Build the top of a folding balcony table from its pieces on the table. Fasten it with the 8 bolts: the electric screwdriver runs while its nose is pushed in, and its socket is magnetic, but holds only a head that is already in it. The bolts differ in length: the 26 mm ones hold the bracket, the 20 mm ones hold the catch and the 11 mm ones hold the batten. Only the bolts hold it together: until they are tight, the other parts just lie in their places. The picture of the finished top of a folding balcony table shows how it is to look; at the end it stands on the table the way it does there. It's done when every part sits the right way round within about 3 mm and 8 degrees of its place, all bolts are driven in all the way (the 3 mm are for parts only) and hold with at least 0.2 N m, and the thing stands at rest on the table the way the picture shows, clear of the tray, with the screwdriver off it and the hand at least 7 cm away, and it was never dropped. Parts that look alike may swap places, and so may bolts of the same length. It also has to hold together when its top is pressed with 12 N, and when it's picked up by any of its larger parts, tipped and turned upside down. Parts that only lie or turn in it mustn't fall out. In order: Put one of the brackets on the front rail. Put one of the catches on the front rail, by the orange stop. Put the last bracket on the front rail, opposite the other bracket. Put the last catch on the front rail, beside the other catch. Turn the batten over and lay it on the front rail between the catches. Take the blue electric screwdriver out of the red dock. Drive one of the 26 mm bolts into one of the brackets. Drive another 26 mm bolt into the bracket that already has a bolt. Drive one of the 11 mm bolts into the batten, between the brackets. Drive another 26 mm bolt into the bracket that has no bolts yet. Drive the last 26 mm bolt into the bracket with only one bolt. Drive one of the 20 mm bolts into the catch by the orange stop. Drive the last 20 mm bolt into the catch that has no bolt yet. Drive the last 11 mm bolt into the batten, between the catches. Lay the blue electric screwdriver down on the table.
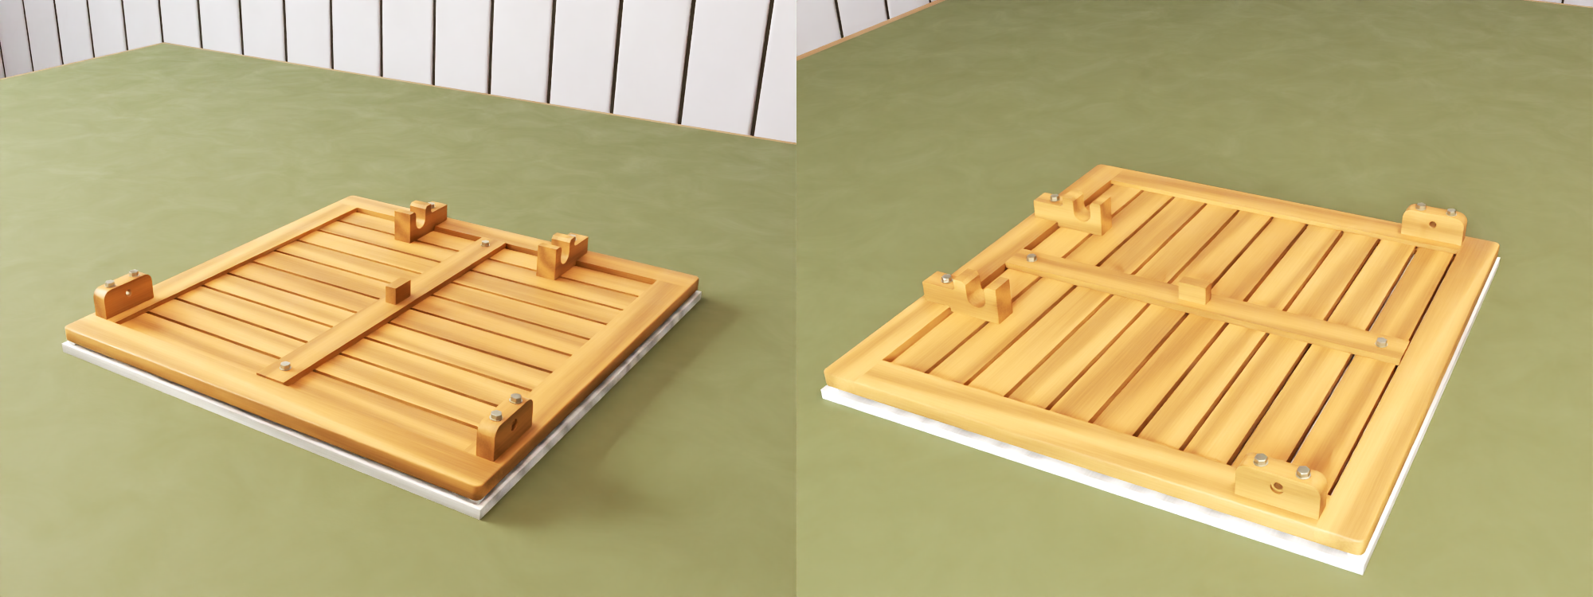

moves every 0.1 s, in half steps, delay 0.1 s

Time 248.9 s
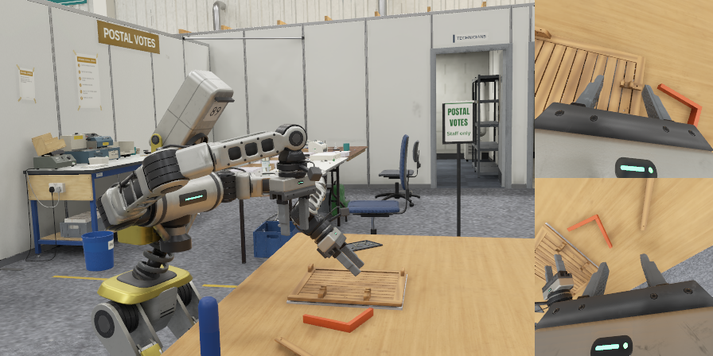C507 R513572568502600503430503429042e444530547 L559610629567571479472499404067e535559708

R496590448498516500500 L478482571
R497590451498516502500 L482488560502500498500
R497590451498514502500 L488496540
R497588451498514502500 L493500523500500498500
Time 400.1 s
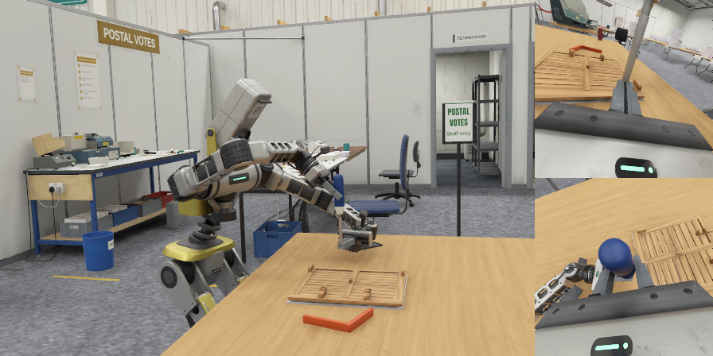C507 R558572705568570476467500406033e476531662 L556613705443504418418500557002e556592813

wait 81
L500498500498500502515
L500498500500500502510
L498498500500500500500
R500496500 L500502502
R498494500 L501502504
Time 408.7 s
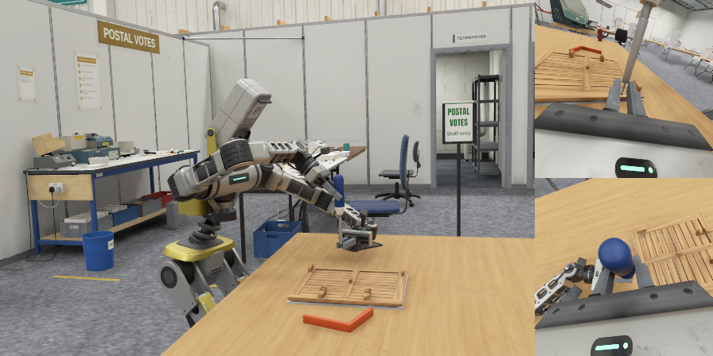C507 R558573705568569476467500406033e476531662 L556613705443503418418500557012e556592813

R498488500 L506502509
R498480500 L513500515
R494476499 L516498523500502498500
R487474495500498500500 L515498529503504494497
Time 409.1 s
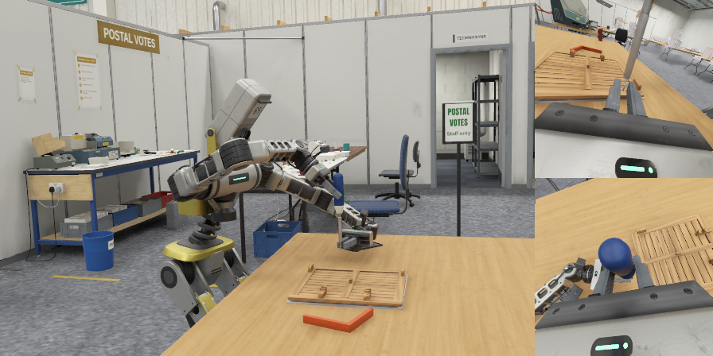C507 R558571705568570476467500406033e476530662 L557613707444503417417500556012e556592814

R470478486502496500500 L514500533504506489500
R452484476504496503500 L513502537507510483500
R433496467502494502500e437496455 L513502539510516478500
R418508462500494500500 L514502543512518472500
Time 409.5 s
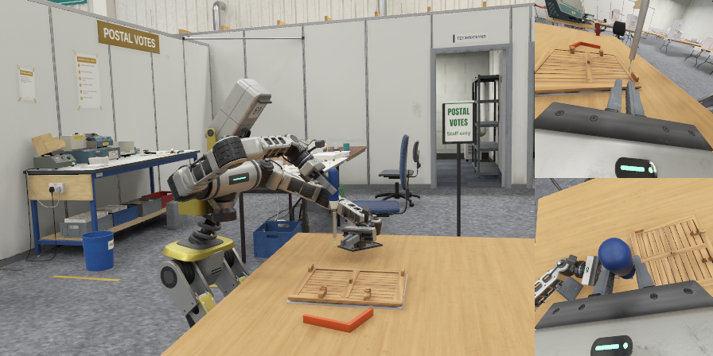C507 R550566702567571479470501405033e466529655 L561613715440512421421505561009e558587818

R420520462500496500500 L511502547514518470500
R436530465500496502500 L507502546514518470500
R456534475498498502500 L507504546514520470500
R472534484 L511506547512520468500
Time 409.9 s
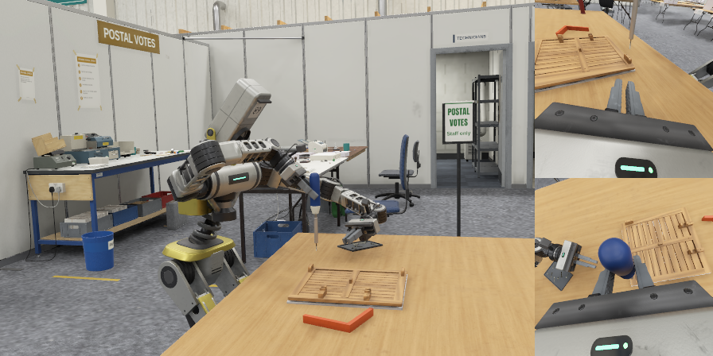C507 R535571694568571481473500404033e453533647 L563614725435533432432515572009e560579821

R487528491 L513506547512520470500
R496518497 L514504545514518470500
R500508500 L514506545514518470500
L515508548514518470500
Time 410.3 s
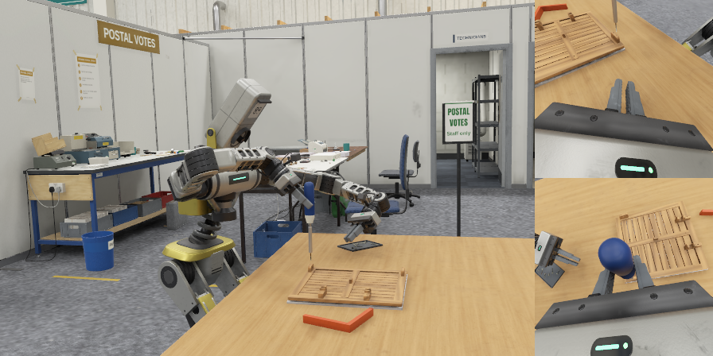C507 R532576692568571481473500404033e452535645 L566615733436552444445521581009e560575823

L517510550514520470500
L517512548514520470500e501472515
Re498498500 L517512548512520470500
L515510548512518470500
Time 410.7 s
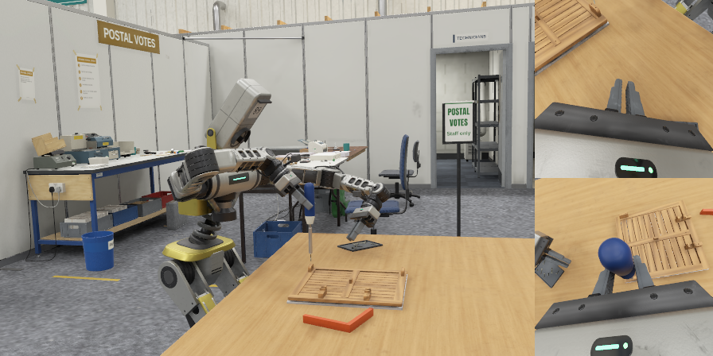C507 R532577692568571481473500404033e452535646 L569617744443570458462523590009e561569826

L515508548514518468500
R498502502 L515510548514518468500
L517508546514520470500
L519508547514520470500
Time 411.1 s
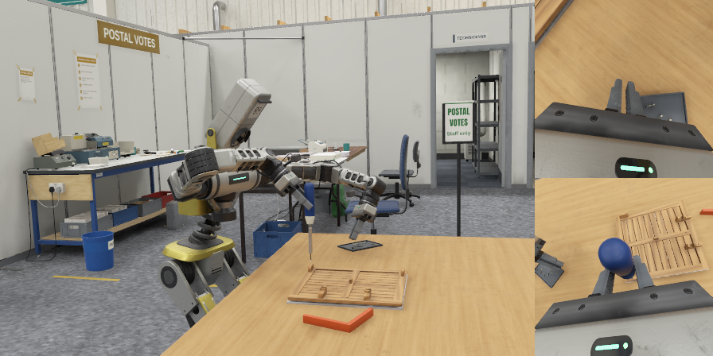C507 R532577692568571481473500404033e452535646 L573619755458587474482520596009e559564832

L518508544514518470500
L517508546512518470500
L517510548514518470500
L517510548514518470500
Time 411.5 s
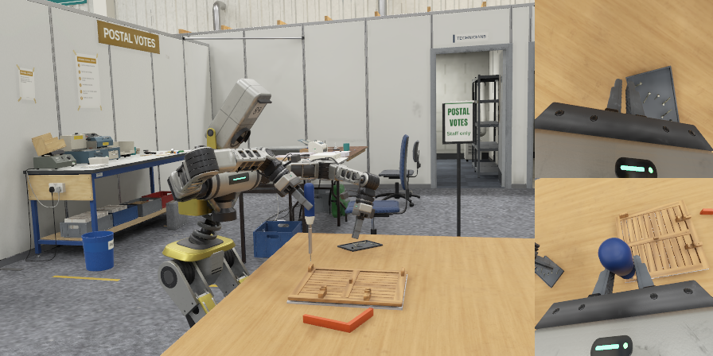C507 R532577692568571481473500404033e452535646 L577620764473595486497513599009e558562835

L516514544514518472500
L517518538511516474500
L515522529508514479500
L508524520507510487500
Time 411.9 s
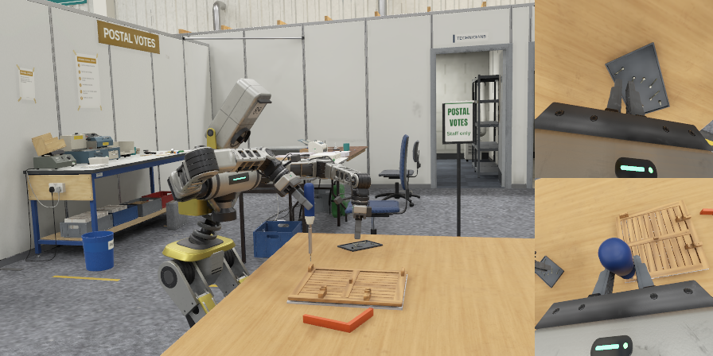C507 R532577692568571481473500404033e452535646 L581624774495600498513502599009e555561841

L506522511503504493500
L505514507
L501508504
hold
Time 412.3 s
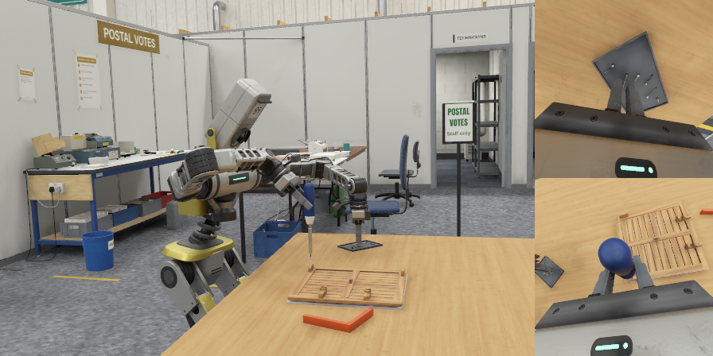C507 R532577692568571481473500404033e452535646 L582628776500600501516499599009e555562842

hold
hold
hold
hold
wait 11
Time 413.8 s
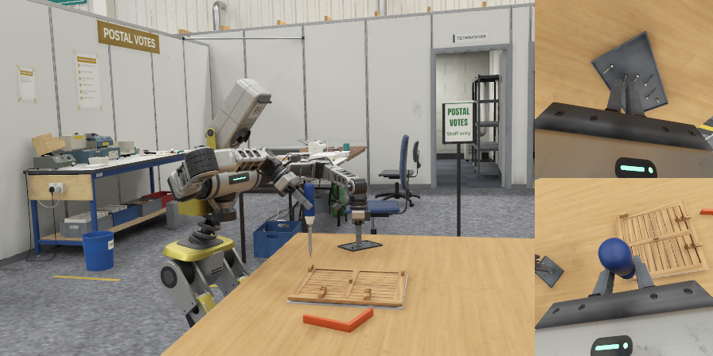C507 R532577692568571481473500404033e452535646 L582628776500600501516500599009e555562842

hold
hold
hold
hold
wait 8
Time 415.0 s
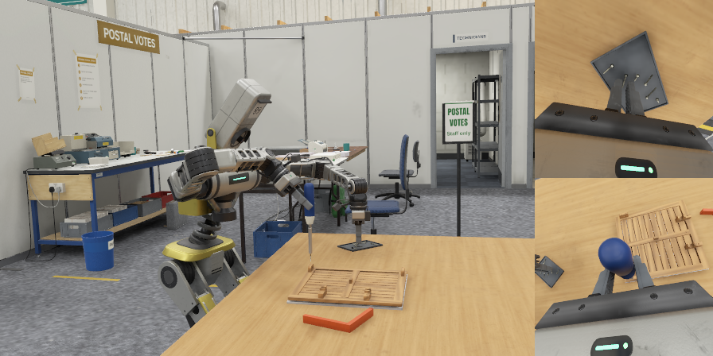C507 R532577692568571481473500404033e452535646 L582628776500600501516499599009e555562842

hold
hold
hold
hold
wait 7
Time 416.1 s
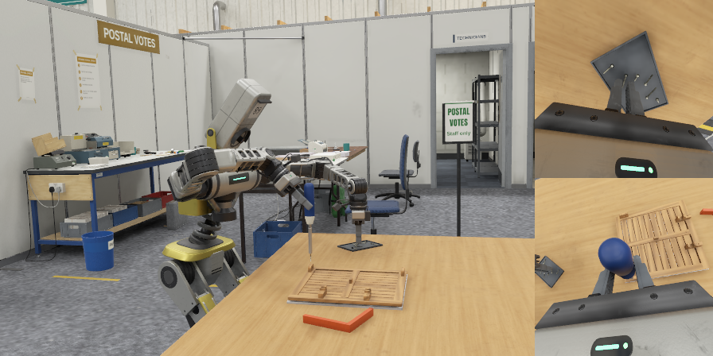C507 R532577692568571481473500404033e452535646 L582628776500600501516500599009e555562842

hold
hold
hold
hold
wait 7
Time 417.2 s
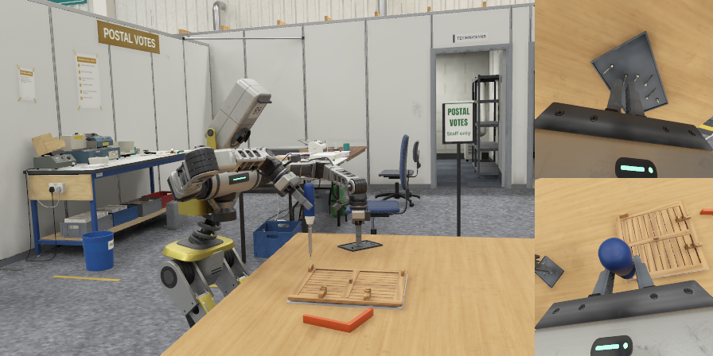C507 R532577692568571481473500404033e452535646 L582628776500600501516499599009e555562842

hold
hold
hold
hold
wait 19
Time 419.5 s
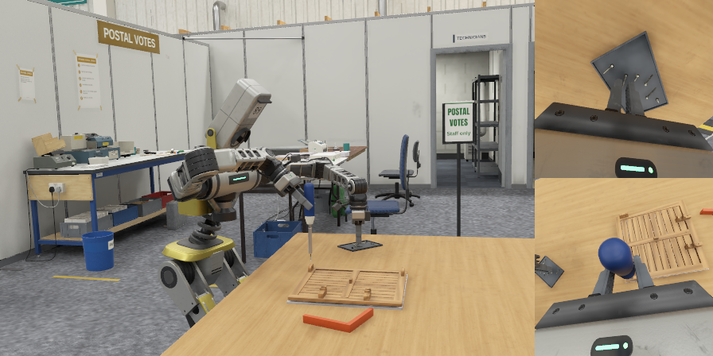C507 R532577692568571481473500404033e452535646 L582628776500600501516499599009e555562842

hold
hold
hold
hold
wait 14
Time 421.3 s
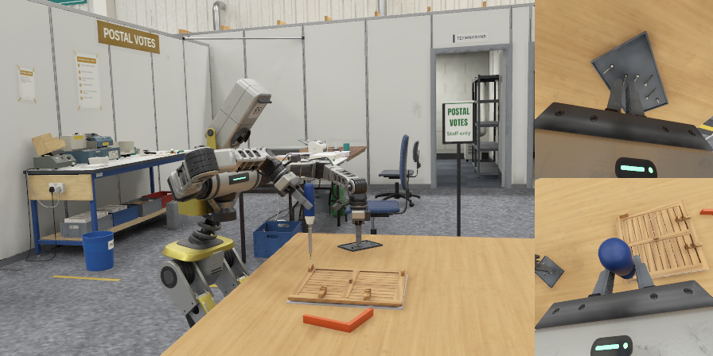C507 R532577692568571481473500404033e452535646 L582628776500600501516499599009e555562842

hold
hold
hold
hold
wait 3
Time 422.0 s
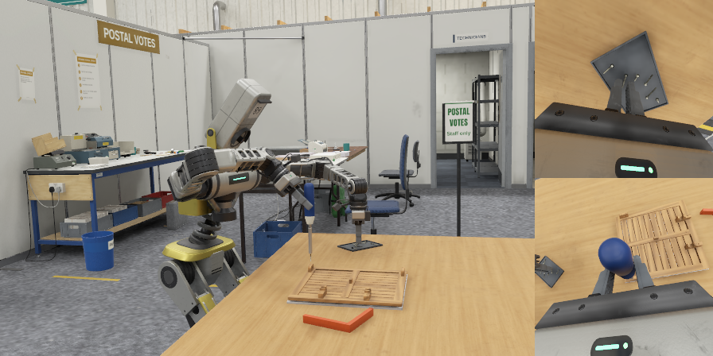C507 R532577692568571481473500404033e452535646 L582628776500600501516499599009e555562842

hold
hold
hold
hold
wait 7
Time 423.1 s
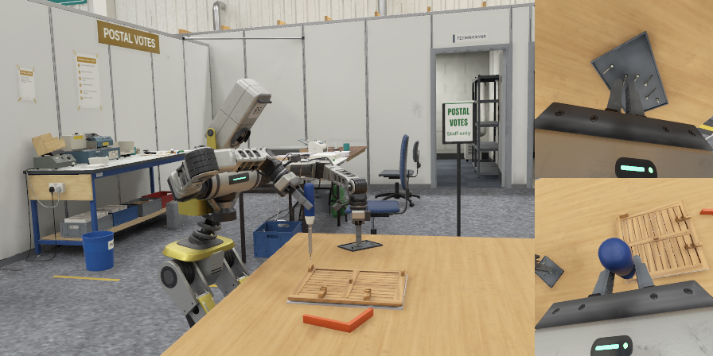C507 R532577692568571481473500404033e452535646 L582628776500600501516500599009e555562842

hold
hold
hold
hold
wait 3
